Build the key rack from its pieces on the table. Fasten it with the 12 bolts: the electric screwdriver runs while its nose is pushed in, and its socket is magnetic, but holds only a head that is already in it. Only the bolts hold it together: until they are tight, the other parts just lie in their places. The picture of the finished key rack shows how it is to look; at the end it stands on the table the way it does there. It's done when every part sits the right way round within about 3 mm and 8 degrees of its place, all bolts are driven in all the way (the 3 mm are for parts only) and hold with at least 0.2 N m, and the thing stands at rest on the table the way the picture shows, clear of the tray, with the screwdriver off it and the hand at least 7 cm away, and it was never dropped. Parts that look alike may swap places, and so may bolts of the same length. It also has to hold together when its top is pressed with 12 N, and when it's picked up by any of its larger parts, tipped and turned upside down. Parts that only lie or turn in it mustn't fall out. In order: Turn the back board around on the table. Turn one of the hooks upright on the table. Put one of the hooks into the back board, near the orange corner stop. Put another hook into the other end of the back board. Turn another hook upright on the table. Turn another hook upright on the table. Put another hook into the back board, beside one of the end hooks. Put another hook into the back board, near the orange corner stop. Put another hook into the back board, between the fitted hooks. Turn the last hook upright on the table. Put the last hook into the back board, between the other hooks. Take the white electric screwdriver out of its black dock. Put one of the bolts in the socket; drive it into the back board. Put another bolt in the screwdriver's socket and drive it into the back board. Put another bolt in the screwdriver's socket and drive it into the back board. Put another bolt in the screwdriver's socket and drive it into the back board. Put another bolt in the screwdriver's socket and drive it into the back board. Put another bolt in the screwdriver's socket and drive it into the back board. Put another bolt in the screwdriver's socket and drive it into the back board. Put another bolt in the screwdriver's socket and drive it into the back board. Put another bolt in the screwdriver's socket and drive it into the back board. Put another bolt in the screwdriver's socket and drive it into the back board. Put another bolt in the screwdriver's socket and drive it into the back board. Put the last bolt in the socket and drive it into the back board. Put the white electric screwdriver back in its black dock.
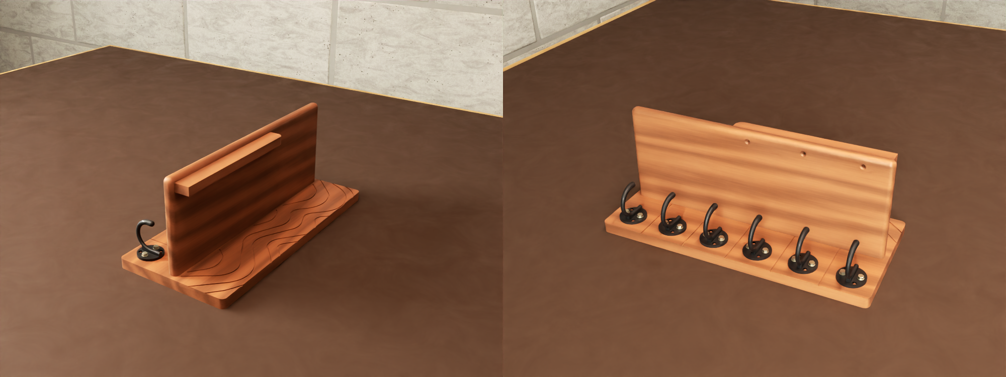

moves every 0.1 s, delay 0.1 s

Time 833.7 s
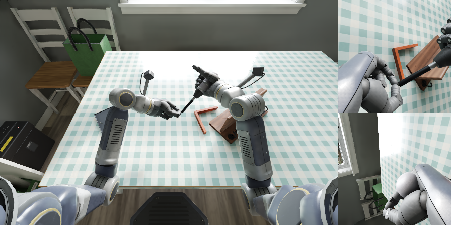C553 R527583365427479565530575558000t516521624i521527614m506542576r490538574l478537573e572628263 L513613333588535467493440420000t518462606i519449608m507456566r490458559l479459553e445629271 E500553

hold
hold
hold
Lt499497499
hold
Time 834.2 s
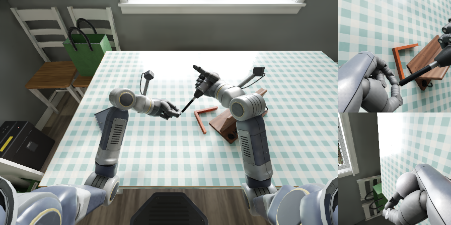C553 R527583365427479565530575558000t516521624i521527614m506542576r490538574l478537573e572628263 L513613333588535466493440420000t518462606i519449608m507456566r490458559l479459553e445629271 E500553

hold
Li501503498
hold
hold
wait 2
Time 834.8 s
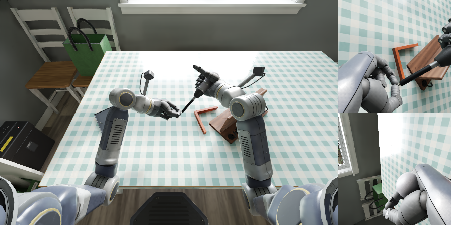C553 R527583365427479565530575558000t516521624i521527614m506542576r490538574l478537573e572628263 L513613333588535466493440420000t518462606i520449608m507456566r490458559l479459553e445629271 E500553

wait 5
Lt501496498
hold
Li500503499
hold
hold
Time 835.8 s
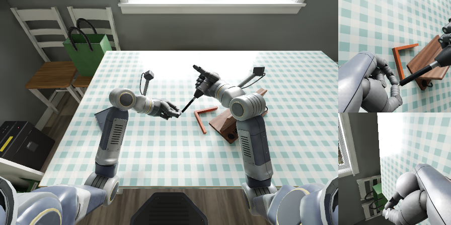C553 R527583365427479565530575558000t516521624i521527614m506542576r490538574l478537573e572628263 L513613333588535467493440420000t518462606i520449608m507456566r490458559l479459553e445629271 E500553

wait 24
Ri504485486
hold
Lt500497499i500502499
Lt500499500i500501500
Lt500501500i500499500
